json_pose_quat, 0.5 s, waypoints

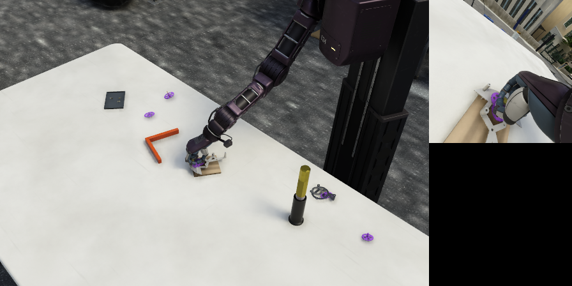R 566 -7 24, 7 4 -100, 99 -11 6, 0, tips 15 34 90, 16 45 91, 6 38 52, -8 36 47, -18 35 43. Base. Camera 891 1119 1164, -25 -71 -66, -95 33 1
{"arm": {"position": [0.566, -0.007, 0.024], "rotation": [0.006, 0.743, 0.668, 0.040], "gripper": 0.000, "thumb": [0.015, 0.034, 0.090], "index": [0.016, 0.045, 0.091], "middle": [0.006, 0.038, 0.052], "ring": [-0.008, 0.036, 0.047], "little": [-0.018, 0.035, 0.043]}, "base": [0.000, 0.000, 0.000]}

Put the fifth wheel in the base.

{"arm": {"position": [0.568, -0.007, 0.023], "thumb": [0.015, 0.038, 0.087], "index": [0.017, 0.040, 0.089], "middle": [0.006, 0.037, 0.053], "ring": [-0.009, 0.036, 0.047]}}
